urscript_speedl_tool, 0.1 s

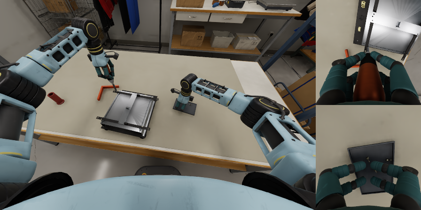R 161 596 404, 1 100 0, 49 0 87, 8, tips 19 -12 109, 19 12 109, -19 12 109, -19 -12 109. L -269 384 459, 2 100 -2, 0 -2 -100, 9, tips 21 12 129, 19 -13 130, -19 -4 129, -19 6 130. Base. Head 0 55. Camera 609, 0 82 57, 100 0 0

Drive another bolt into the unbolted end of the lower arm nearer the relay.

speedl(in_tool([0.000, 0.000, 0.000, 0.00, 0.00, 0.00]), a=5) # right
rq_move(237) # right
set_thumb([0.000, 0.000, 0.000]) # right
set_index([0.000, 0.000, 0.000]) # right
set_middle([0.000, 0.000, 0.000]) # right
set_ring([0.000, 0.000, 0.000]) # right
speedl(in_tool([0.006, -0.004, 0.014, 0.00, 0.00, 0.00]), a=5) # left
rq_move(255) # left
set_thumb([0.000, 0.000, 0.000]) # left
set_index([0.000, 0.000, 0.000]) # left
set_middle([0.000, 0.000, 0.000]) # left
set_ring([0.000, 0.000, 0.000]) # left
set_base([0.000, 0.000, 0.00])
set_head([0.00, 0.00])
